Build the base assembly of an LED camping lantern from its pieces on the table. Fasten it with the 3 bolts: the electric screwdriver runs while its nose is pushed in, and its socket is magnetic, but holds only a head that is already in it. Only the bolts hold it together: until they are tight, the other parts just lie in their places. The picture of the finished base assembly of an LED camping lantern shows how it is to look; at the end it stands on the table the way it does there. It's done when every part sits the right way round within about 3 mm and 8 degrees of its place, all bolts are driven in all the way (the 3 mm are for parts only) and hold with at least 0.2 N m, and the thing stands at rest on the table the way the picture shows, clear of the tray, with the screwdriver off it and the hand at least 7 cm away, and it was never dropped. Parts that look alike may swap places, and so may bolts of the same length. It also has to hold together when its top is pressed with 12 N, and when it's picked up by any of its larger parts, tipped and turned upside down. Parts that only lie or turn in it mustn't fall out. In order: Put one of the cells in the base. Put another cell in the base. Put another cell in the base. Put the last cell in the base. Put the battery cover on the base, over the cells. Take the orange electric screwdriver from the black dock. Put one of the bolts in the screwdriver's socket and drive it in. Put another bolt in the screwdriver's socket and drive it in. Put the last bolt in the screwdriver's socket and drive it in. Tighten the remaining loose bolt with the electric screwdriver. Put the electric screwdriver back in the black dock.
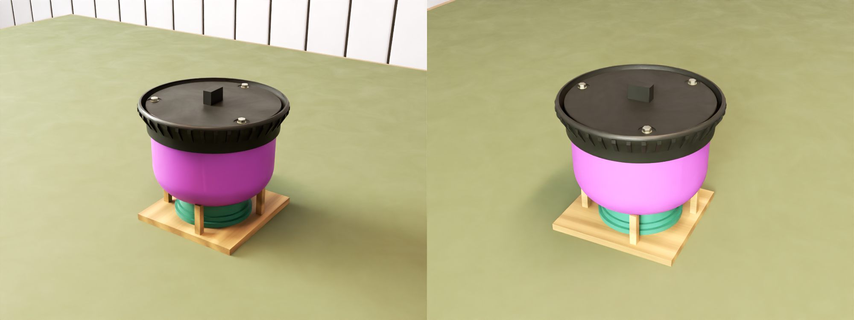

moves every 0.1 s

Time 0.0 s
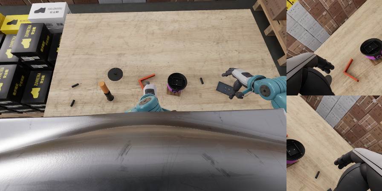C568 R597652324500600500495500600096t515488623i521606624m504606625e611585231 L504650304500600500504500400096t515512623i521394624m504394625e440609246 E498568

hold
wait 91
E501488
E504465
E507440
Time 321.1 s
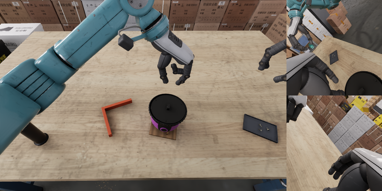C550 R588561322491598519460479589029t515525624i524569625m506569625e634553236 L522570322500600501402500519009t515471624i516436625m506456574e443553302 E500550

L500471500
L500479500
L500486500
L500492500
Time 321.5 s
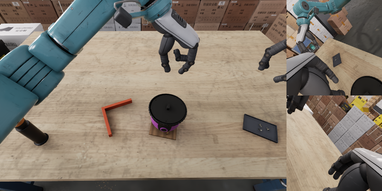C550 R588561322491598519460479589029t515525624i524569625m506569625e634553236 L522559322500600501402500519009t515471624i516436625m506456574e445547303 E500550

hold
hold
hold
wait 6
B498505500
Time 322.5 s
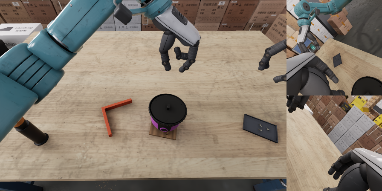C550 R588561322491598519460479589029t515525624i524569625m506569625e634553236 L522558322500600501402500519009t515471624i516436625m506456574e445547303 E500550

B496514500
B493523500
B491532501
B488539501
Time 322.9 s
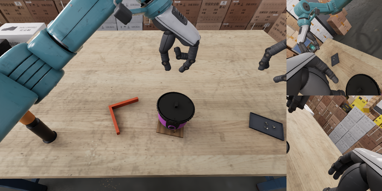C550 R588561324491598519460479589029t515525624i524569625m506569625e632553238 L522558324500600501402500519009t515471624i516436625m506456574e443547304 E500550

B486546500
B484553500
B482558500
B481561501
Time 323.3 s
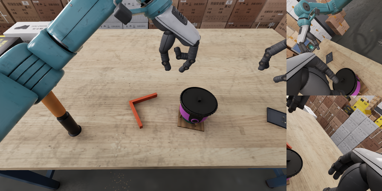C549 R584561323491598518459479589029t515525624i524569625m506569625e632552238 L518557323500600501402500518009t515471624i516436625m506456574e442546302 E500550

B481564501
B480566501
B480566501
B480564501
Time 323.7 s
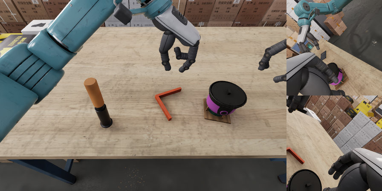C550 R588560324491598519459479589029t515525624i524569625m506569625e631551238 L522557324500600501402500519009t515471624i516436625m506456574e442546303 E500550

B481562500
B482559500
B484554500
B486548501
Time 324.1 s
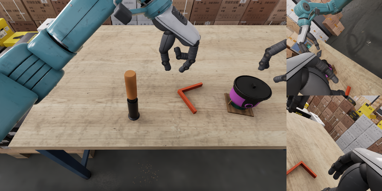C551 R580563317491598519460479589029t515525624i524569625m506569625e626555232 L514560318500600501402500519009t515471624i516436625m506456574e437549298 E500550

B487542501
B489534500
B492526500
B495517500
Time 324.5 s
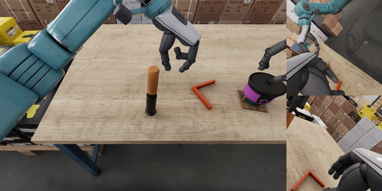C550 R583560321491598519459479589029t515525624i524569625m506569625e630552236 L517557320500600501402500518009t515471624i516436625m506456574e441546300 E500550

B498508500
hold
hold
hold
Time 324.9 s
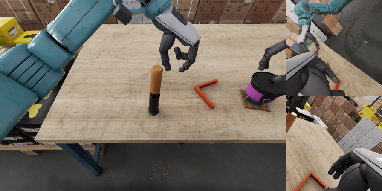C550 R587562322491598519459479589029t515525624i524569625m506569625e634553237 L521559323500600501402500519009t515471624i516436625m506456574e444547302 E500550

hold
hold
hold
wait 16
Lt503499500i500499500
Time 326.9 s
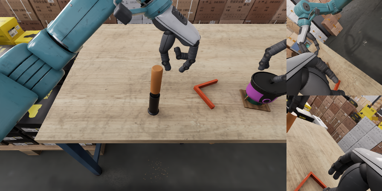C550 R587562322491598519459479589029t515525624i524569625m506569625e634553237 L521559323500600501402500519009t515471624i516436625m506456574e445547302 E500550

Lt522492499i501495497m500498506
Lt543472488i503490491m499491518
Lt547455472i505487486m498473531
Lt526444459i505488484m499465528
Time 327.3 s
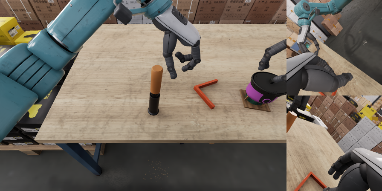C550 R587562322491598519459479589029t515525624i524569625m506569625e634553237 L521559323500600501402500519000t549455620i518430619m506451587e445547302 E500550

Lt508458466i504492490m500470517
Lt497478481i502496495m501483506
Lt496492493i501498498
Lt497497498
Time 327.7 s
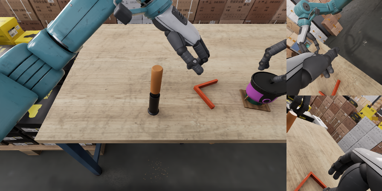C550 R587562322491598519459479589029t515525624i524569625m506569625e634553237 L521559323500600501402500519000t566406581i523420605m505417611e445547302 E500550

hold
hold
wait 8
L499501501499498499500
L498502502497493497500
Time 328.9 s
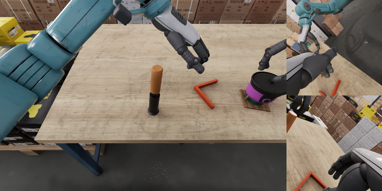C550 R587562322491598519459479589029t515525624i524569625m506569625e634553237 L521559323501600500401501516000t564404580i523420605m505416611e444548302 E500550

L496504503495489494500
L495505503493487493500
L494505503492485493500
L494505503492485492500
